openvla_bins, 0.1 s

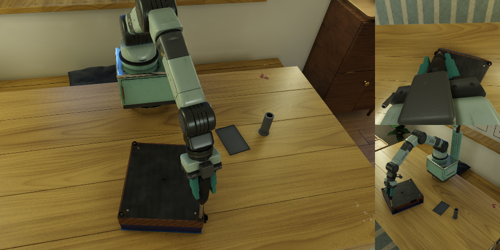R 45 179 814, 10 86 50, -93 26 -26, 38. Camera 973, 5 -68 -73

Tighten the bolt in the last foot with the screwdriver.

129 128 128 128 128 128 0
